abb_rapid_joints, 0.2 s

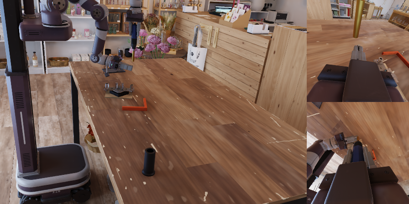R joints -16 33 21 78 1 48 -45, 509 -58 1097, 1 2 -100, 87 -49 0, 34. L joints -31 86 22 83 0 -91 0, 491 -65 888, 85 -50 -19, -51 -86 -1, 3. Torso joints 852. Base. Camera -26 -1707 1426, 35 84 -40, 93 -36 7
T_ROB_R: MoveAbsJ [-15.9,33.0,20.6,77.7,1.4,47.5,-45.4], vmax, fine, tool0;
T_ROB_R: g_MoveTo 34.1;
T_ROB_L: MoveAbsJ [-30.8,85.9,22.2,83.4,-0.1,-90.8,-0.3], vmax, fine, tool0;
T_ROB_L: g_MoveTo 2.6;
Set_torso [852.0];
Set_base [0.0,0.0,0.0];

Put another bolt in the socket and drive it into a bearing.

T_ROB_R: MoveAbsJ [-15.3,32.7,21.5,78.8,1.6,46.0,-46.1], vmax, fine, tool0;
T_ROB_R: g_MoveTo 24.0;
T_ROB_L: g_MoveTo 0.0;
Set_base [0.0,0.2,0.0];
